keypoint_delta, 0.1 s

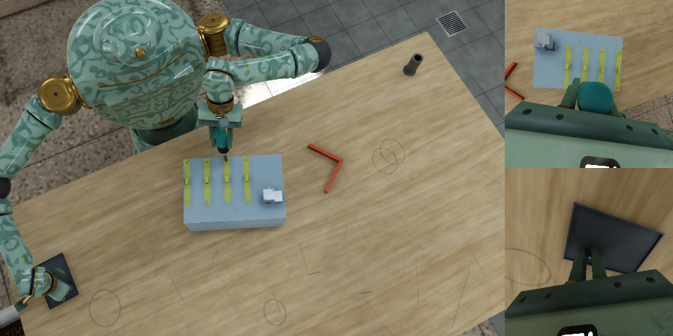R -592 1368 68, 0 100 0, -86 0 52, 11. L -87 1085 438, -3 89 -46, -100 1 8, 33. Base. Camera 1384, 0 95 32, 100 0 0

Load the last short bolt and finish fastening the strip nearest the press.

R500501500504500498496500503 L500499501532499496467500502 B500500500
